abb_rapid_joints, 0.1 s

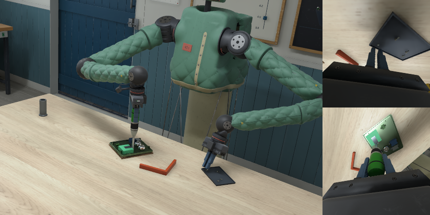R joints 64 25 -71 107 69 -103 -59, 689 30 187, 0 0 -100, -70 -71 0, 36. L joints 21 73 -50 127 44 -58 41, 589 381 32, 41 -11 -91, 26 96 0, 8. Torso joints 717. Base. Camera 2083 1066 898, -79 -51 -35, -57 82 9
T_ROB_R: MoveAbsJ [64.1,25.0,-70.9,107.4,69.5,-103.2,-59.4], vmax, fine, tool0;
T_ROB_R: g_MoveTo 36.2;
T_ROB_L: MoveAbsJ [20.9,73.1,-49.5,126.7,43.6,-58.5,40.6], vmax, fine, tool0;
T_ROB_L: g_MoveTo 8.0;
Set_torso [717.0];
Set_base [0.0,0.0,0.0];

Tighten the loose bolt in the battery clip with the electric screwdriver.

T_ROB_R: g_MoveTo 26.2;
T_ROB_L: g_MoveTo 9.0;
Set_base [0.1,0.0,0.0];
